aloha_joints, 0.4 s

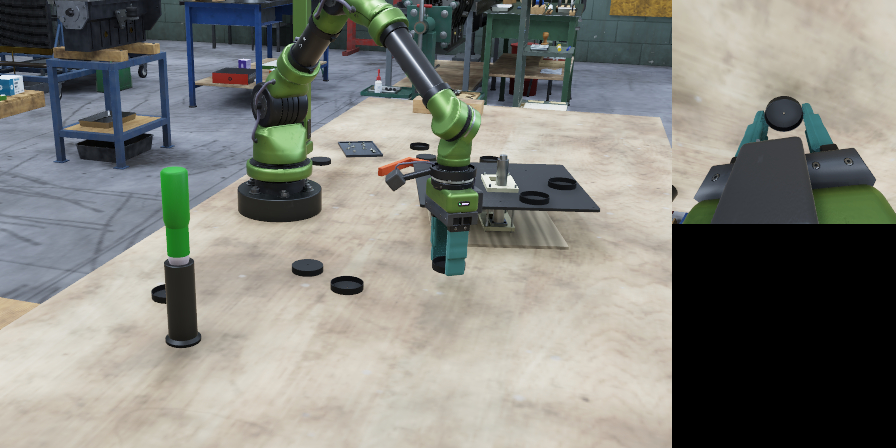R joints 38 40 4 89 -18 60 -81, 390 -277 46, 0 0 -100, 53 -85 0, 51. Camera 563 -1418 504, -28 90 -33, 95 30 1
[0.664, 0.694, 0.062, 1.554, -0.323, 1.041, -1.422, 0.54]

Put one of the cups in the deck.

[0.528, 0.629, 0.095, 1.505, -0.391, 1.188, -1.412, 0.44]
